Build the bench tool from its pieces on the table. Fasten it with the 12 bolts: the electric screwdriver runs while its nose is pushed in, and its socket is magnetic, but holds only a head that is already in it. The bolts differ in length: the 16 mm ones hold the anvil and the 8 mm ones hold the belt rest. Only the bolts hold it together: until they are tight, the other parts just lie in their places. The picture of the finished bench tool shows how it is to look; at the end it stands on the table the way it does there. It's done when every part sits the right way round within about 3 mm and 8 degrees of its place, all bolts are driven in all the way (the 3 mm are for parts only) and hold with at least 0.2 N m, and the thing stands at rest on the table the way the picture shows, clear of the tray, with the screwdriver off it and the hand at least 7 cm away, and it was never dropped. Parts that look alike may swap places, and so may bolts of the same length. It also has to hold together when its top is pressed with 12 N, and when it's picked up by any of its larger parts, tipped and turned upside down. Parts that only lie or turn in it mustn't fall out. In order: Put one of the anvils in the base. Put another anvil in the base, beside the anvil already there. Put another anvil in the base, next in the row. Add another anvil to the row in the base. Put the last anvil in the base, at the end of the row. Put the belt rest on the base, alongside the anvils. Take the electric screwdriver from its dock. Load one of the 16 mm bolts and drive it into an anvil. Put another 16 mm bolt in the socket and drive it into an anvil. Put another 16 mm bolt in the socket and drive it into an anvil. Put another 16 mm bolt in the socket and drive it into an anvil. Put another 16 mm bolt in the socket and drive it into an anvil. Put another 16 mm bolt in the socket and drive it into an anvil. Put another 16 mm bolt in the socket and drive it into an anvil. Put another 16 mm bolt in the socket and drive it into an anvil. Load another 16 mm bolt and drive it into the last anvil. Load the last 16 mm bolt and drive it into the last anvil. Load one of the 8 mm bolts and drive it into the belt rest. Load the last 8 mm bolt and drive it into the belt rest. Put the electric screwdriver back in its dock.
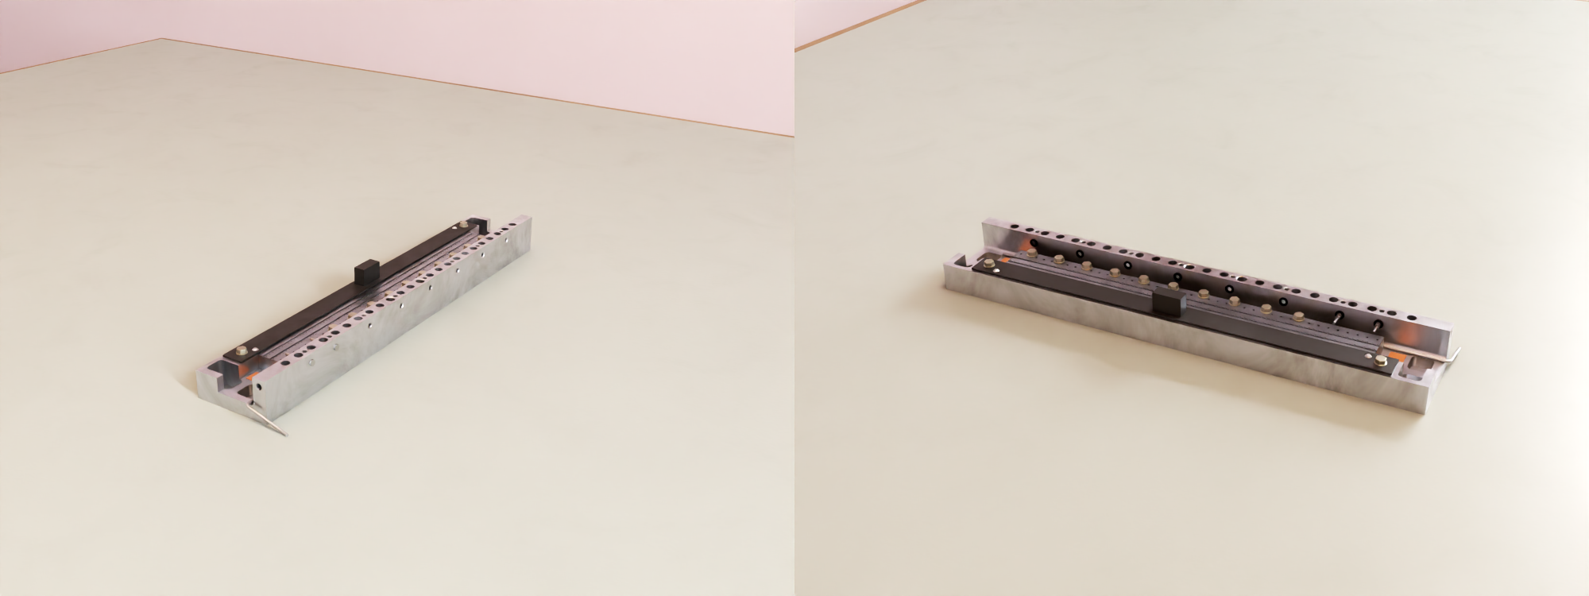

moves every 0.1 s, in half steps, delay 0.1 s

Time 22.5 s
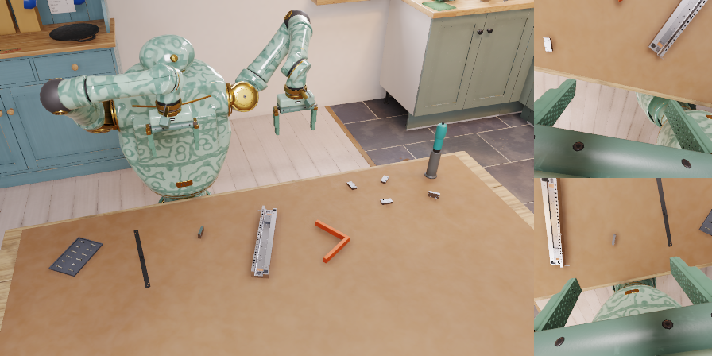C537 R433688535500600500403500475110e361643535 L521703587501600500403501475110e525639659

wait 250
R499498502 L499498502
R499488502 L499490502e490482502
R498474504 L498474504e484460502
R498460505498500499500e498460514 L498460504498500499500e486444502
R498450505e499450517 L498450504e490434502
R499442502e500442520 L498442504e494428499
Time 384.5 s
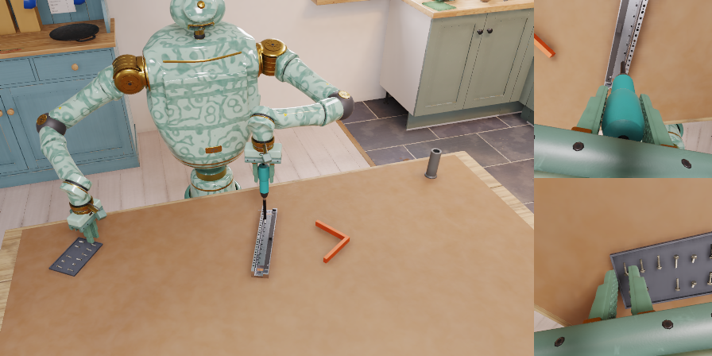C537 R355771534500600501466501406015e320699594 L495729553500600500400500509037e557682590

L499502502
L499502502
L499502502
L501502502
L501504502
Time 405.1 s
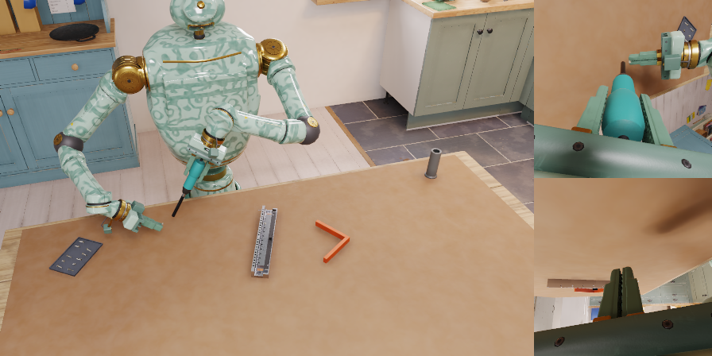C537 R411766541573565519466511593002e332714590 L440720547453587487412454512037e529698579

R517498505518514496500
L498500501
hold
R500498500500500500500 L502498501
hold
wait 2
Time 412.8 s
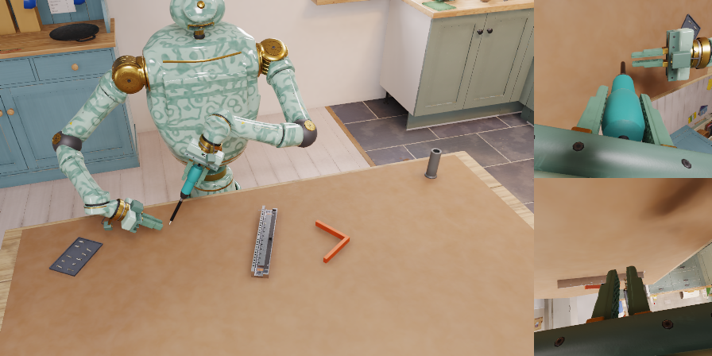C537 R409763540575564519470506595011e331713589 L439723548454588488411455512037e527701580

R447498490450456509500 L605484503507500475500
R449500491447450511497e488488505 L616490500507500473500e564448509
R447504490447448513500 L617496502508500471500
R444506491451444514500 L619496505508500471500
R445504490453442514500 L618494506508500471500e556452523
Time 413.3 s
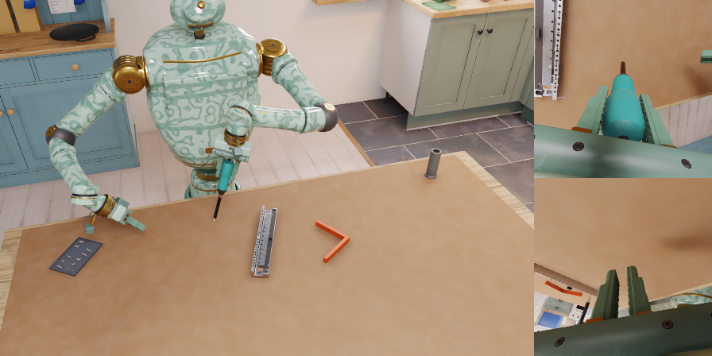C537 R395763537560578515433540562012e326708590 L468721549476597494403477510037e543687581

R445504490455440515500 L618494507508500471500
R446504492459438516500 L612496505508500471500
R445500488460436516505e493490502 L582510503506500479500
R446502486464434517503 L545528502503500488500
R444504485468434518500 L518532503
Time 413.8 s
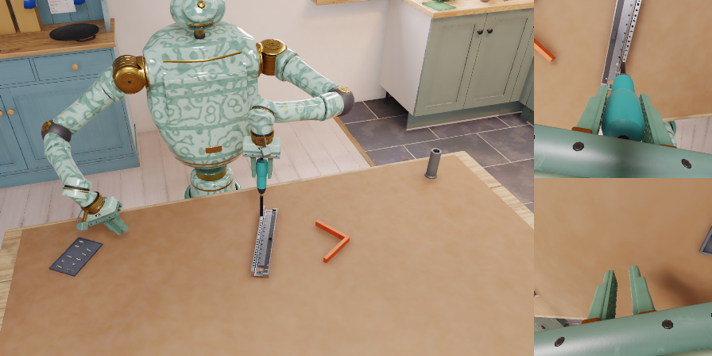C537 R380763534540591510409541497017e323704591 L494722550498600499400498510037e556677588

R443504487470432519500 L506526502e498524506
R443502489472432520500 L500514500
R442500491475430522500e495492505
R443500489479430523500
R443502489484430523504
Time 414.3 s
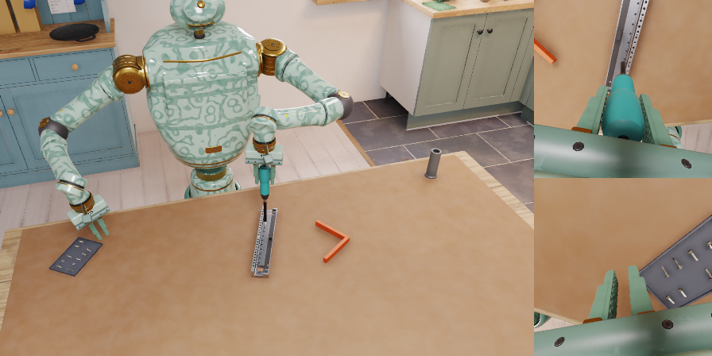C537 R364764530517598504427516433015e322702592 L496727549500600500400500510037e556682589

R449512491488436522500
R455522492491442520497e505512505
R472528495494462513500
R490528499
R498518499
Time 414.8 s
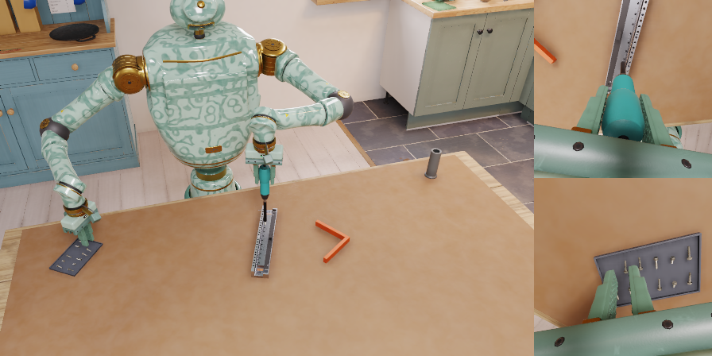C537 R353769528501600500466500406016e322703593 L496727550500600500400500510037e556682589

R500506500
hold
hold
hold
hold
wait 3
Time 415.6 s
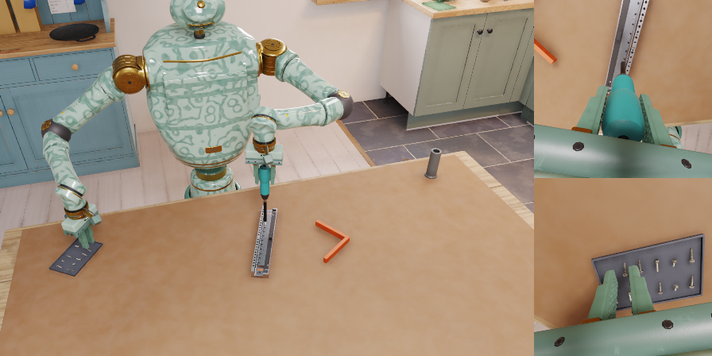C537 R353771528500600500466500406016e323704593 L496727549500600500400500510037e556682589

hold
hold
hold
hold
hold
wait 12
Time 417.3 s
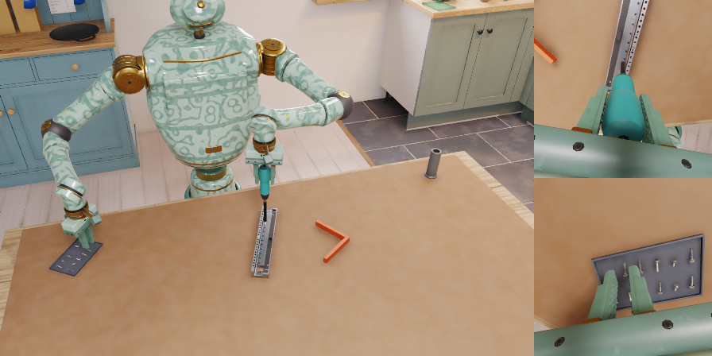C537 R353771528500600500466500406016e323704593 L496727549500600500400500510037e556682589

hold
hold
hold
hold
hold
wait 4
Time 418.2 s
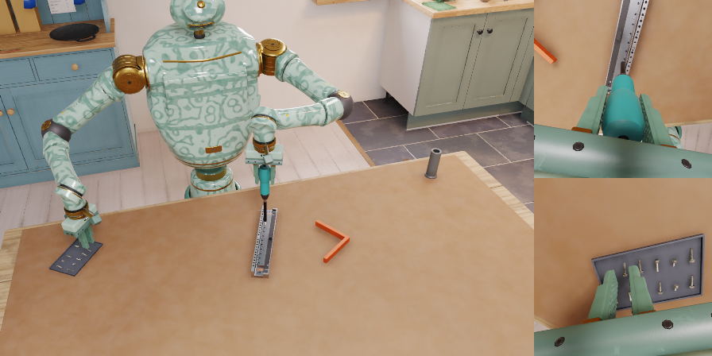C537 R353771528500600500466500406016e323704593 L496727549500600500400500510037e556682589

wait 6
L498500499
L494502498
L497504497
L499504498
L500502500
L500500500
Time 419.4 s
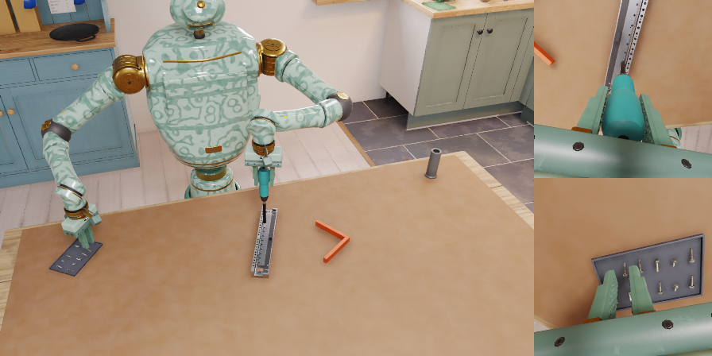C537 R353771528500600500466500406016e323704593 L495729549500600500400500510037e555682589

L500502500
hold
L500502500
L500502500
L500504500
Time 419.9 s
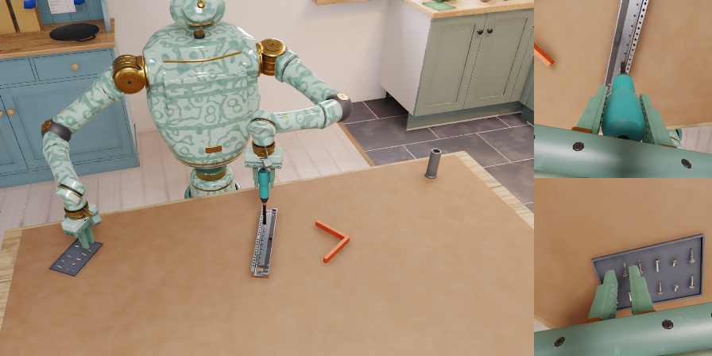C537 R353771528500600500466500406016e323704593 L495730548500600500400500510037e555683589

L500506500501500498500
L500506500
L500504500
hold
hold
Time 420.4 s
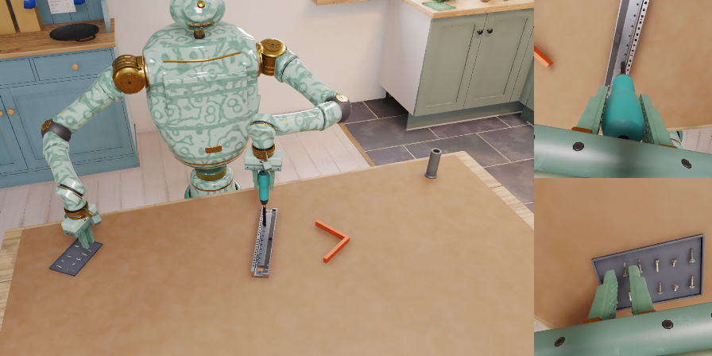C537 R353771528500600500466500406016e323704593 L495732548500600500400500510037e555685589

hold
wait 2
R500502500500502500496 L501500502
R500508500500506500500 L501506502
R500512500500512500500 L502510501
R499518502500516500500 L500512500
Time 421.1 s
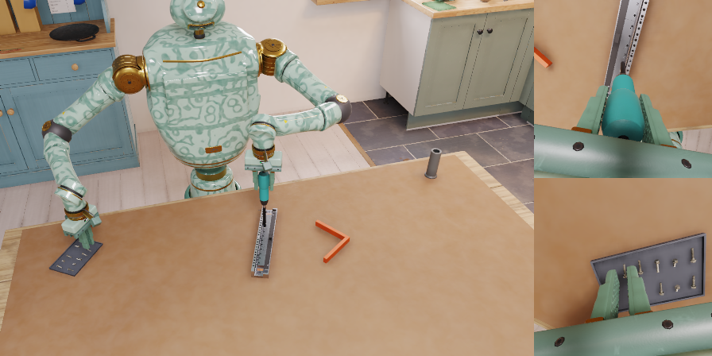C537 R353772528501600500463500407012e323705593 L495732548500600500400500510037e555685589

R502520501500518500500 L500514500
R502520499500516500500
R501514496500510500500
R501508496
R501506498 L501510502
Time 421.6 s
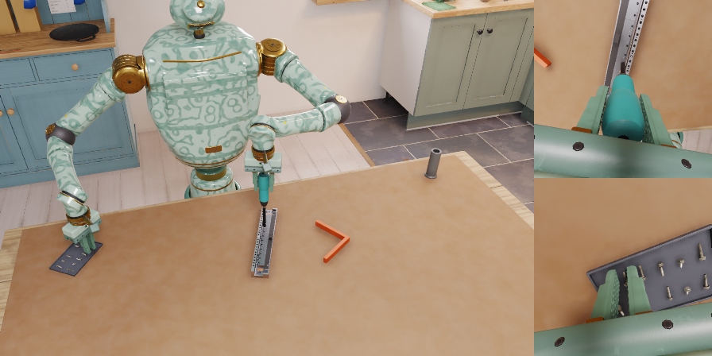C537 R353777527501600500451500413012e325708593 L495733548500600500400500510037e554686589

hold
R500502500 L503510503
hold
R502500499499500502503 L504510501
L502510501
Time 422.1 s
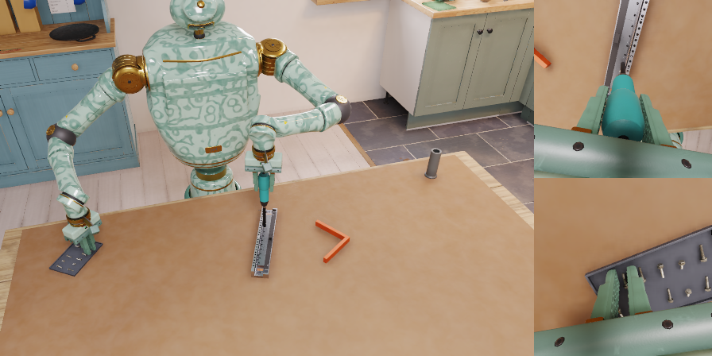C537 R353778527501600500451500413012e326709593 L495734548499600500400499510037e555686590

R502500501500500500495
R500500500
hold
hold
R500500500500500500497
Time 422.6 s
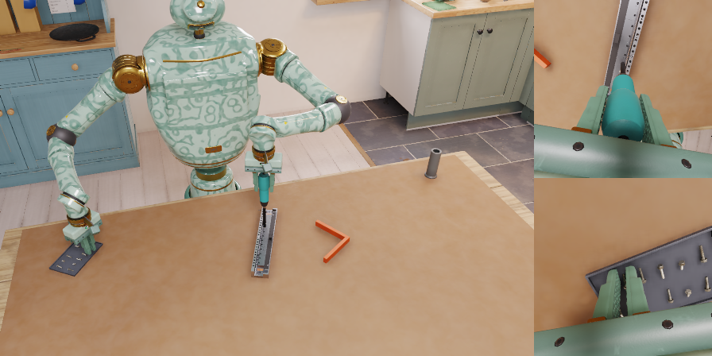C537 R353778527500600500451500413010e326709593 L495734548499600500400499510037e555686590

hold
R500500500500500500497 L502510501
hold
hold
R501500498500500500504 L499510502
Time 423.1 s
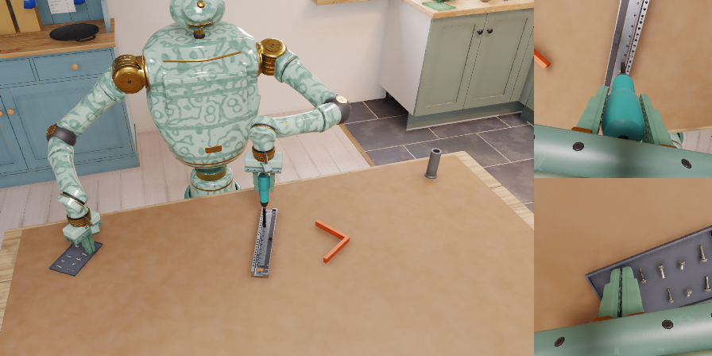C537 R353778527500600500451500413002e326709593 L495734548499600500400499510037e555686590

hold
hold
L502510501
hold
L501510502
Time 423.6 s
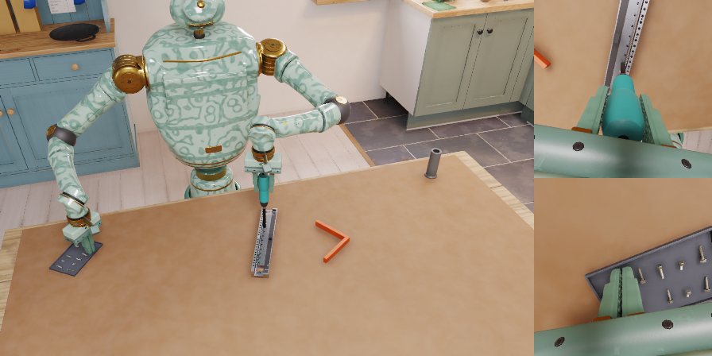C537 R353778527500600500451500413002e326709593 L495734548500600500400500510037e554686590

hold
L501510502
L501512502
hold
hold
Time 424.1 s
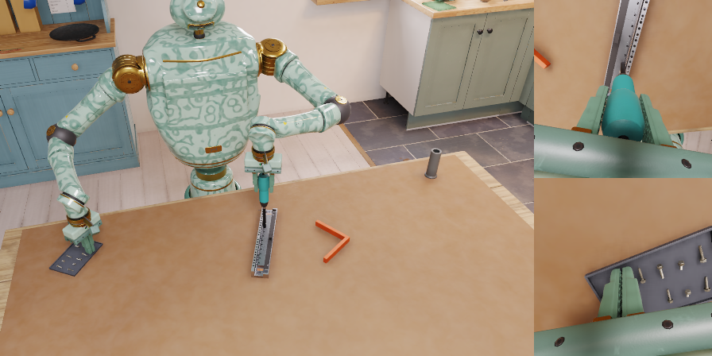C537 R353778527500600500451500413002e326709593 L495734548500600500400500510037e555686590

L502512501501500498500
hold
hold
hold
hold
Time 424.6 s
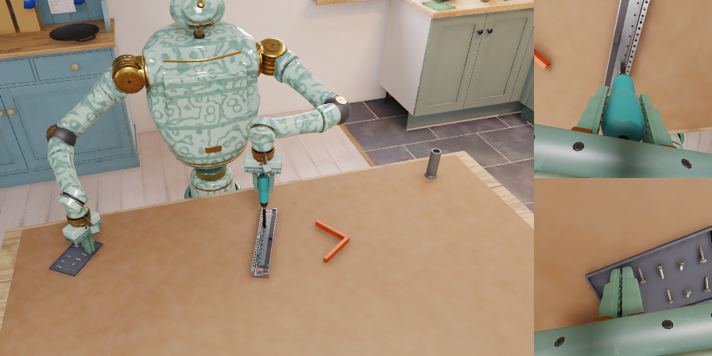C537 R353778527500600500451500413002e326709593 L495735548500600500400500510037e554686590

hold
hold
hold
hold
hold
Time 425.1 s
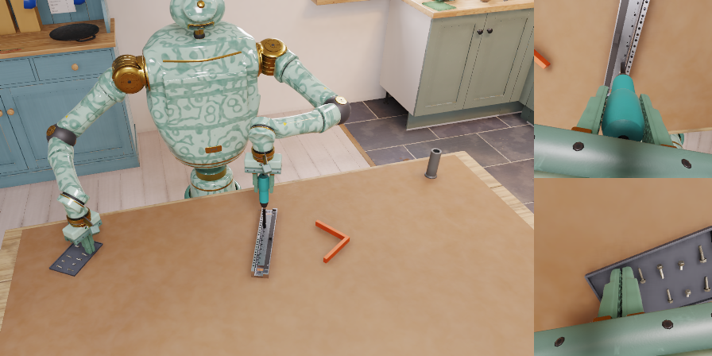C537 R353778527500600500451500413002e326709593 L495735548500600500400500510037e554687590

hold
hold
hold
hold
hold
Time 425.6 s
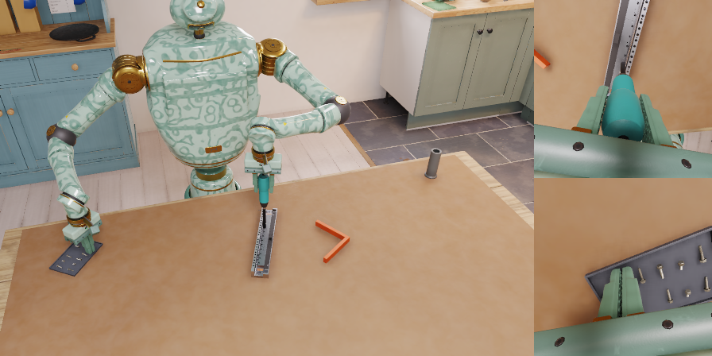C537 R353778527500600500451500413002e326709593 L495735548500600500400500510037e555687590

hold
hold
hold
hold
hold
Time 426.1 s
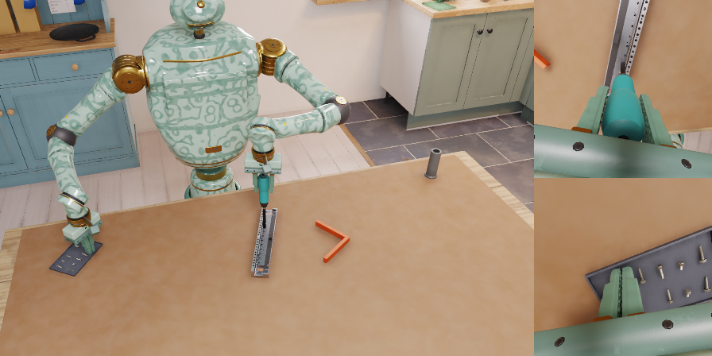C537 R353778527500600500451500413002e326709593 L495735548500600500400500510037e554687590

hold
hold
hold
hold
hold
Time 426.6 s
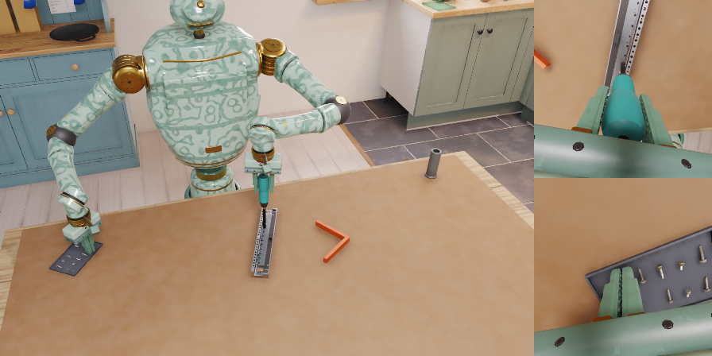C537 R353778527500600500451500413002e326709593 L495735548500600500400500510037e554687590

hold
hold
hold
hold
hold
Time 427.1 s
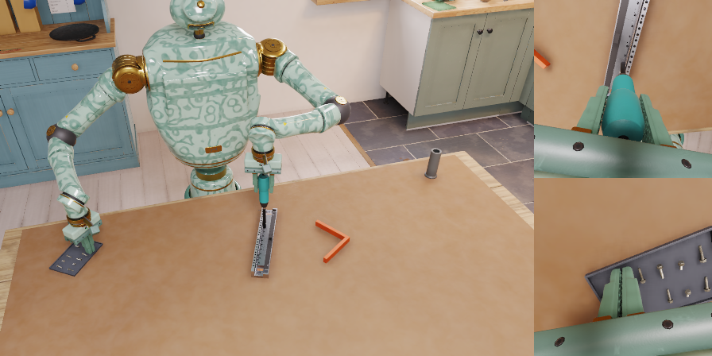C537 R353778527500600500451500413002e326709593 L495735548500600500400500510037e554687590

hold
hold
hold
hold
hold
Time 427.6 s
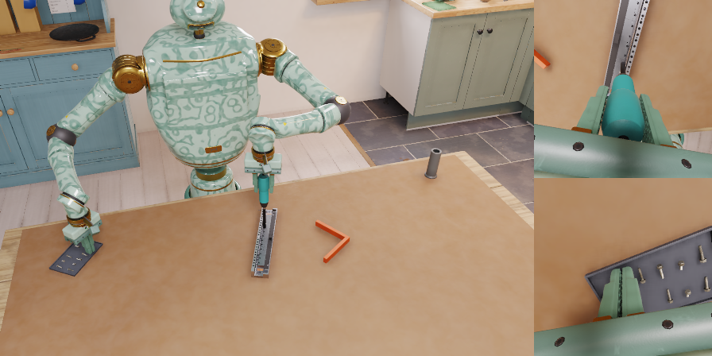C537 R353778527500600500451500413002e326709593 L495735548500600500400500510037e554687590

hold
hold
hold
hold
hold
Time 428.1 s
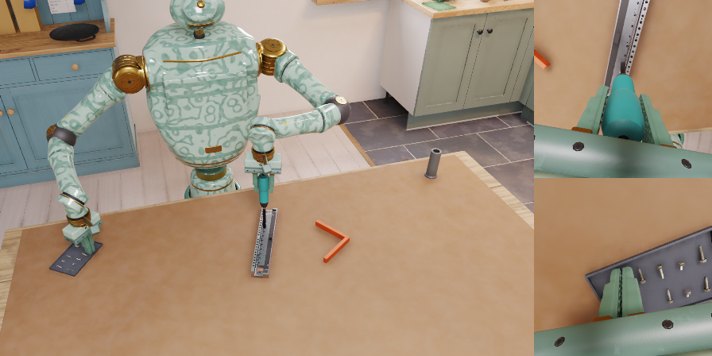C537 R353778527500600500451500413002e326709593 L495735548500600500400500510037e554687590

hold
hold
hold
hold
hold
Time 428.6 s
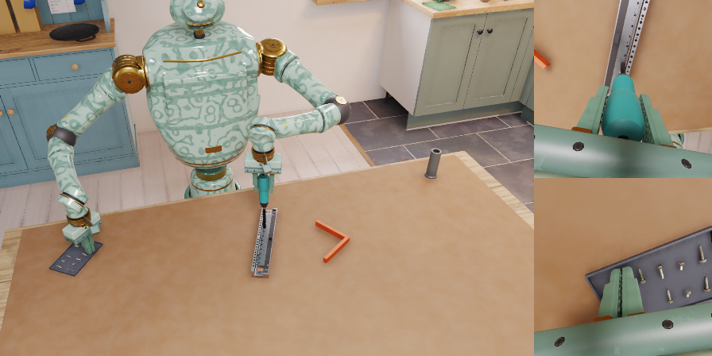C537 R353778527500600500451500413002e326709593 L495735548500600500400500510037e554687590

hold
R500494500
R502480501 L502504501
R506462500501504498500 L504500501
R514450502502514494500 L503494503
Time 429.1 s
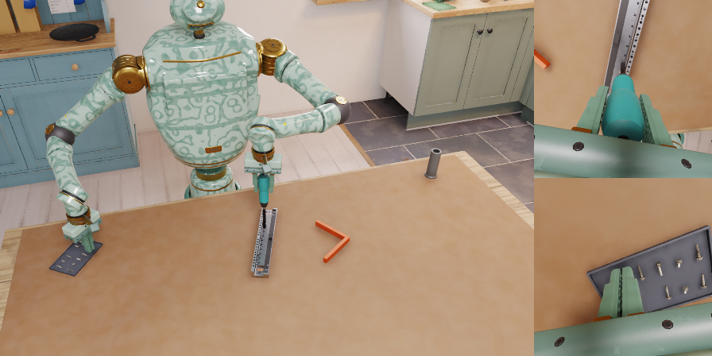C537 R354775527500600500451500413002e325708593 L495734548500600500400500510037e554686590

R527450507505530489500e489482495 L501488502
R546470514509550482500 L500474500
R559488518514564477500 L494456500500500500500
R566498517517570475500 L481448501499500504500e497478489
R568500518521570477500 L463454500497500510500
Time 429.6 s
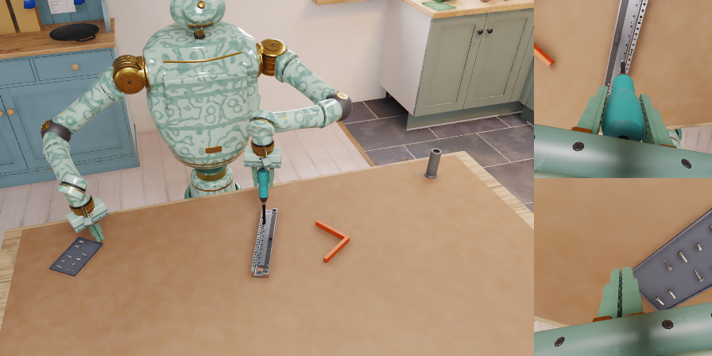C537 R365767530516599504421515441002e323704592 L494728548500600499400500510037e555682588

R568500516525568478500 L436472500495500517500
R564498515527568478500e513518499 L417484501494500521500
R562500516530568479500 L409488501494500523500
R559500518534566480500 L409488501493500525500
R562496516536564481500 L410488503493500525500
